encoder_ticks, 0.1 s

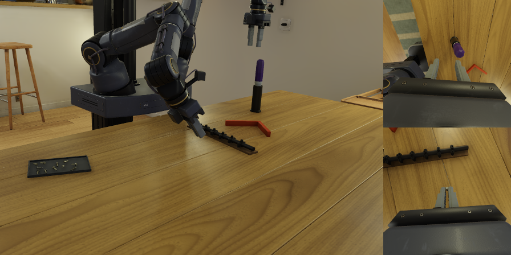R joints -19 74 -77 74 86 89 49, 592 -221 66, 14 56 -82, 97 -23 1, 6. L joints -33 1 -41 98 -20 80 -105, 372 338 283, -1 -1 -100, 98 -18 -1, 38. Torso joints 455. Base. Camera 1264 -976 397, -65 70 -30, 72 69 5
1827,2892,1167,2889,3029,3059,2603,6,1670,2059,1580,3158,1825,2954,853,38,455,0,0,2048

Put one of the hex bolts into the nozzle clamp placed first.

1858,2906,1235,2831,3086,3079,2611,0,1670,2060,1580,3158,1825,2954,854,38,455,0,0,2048
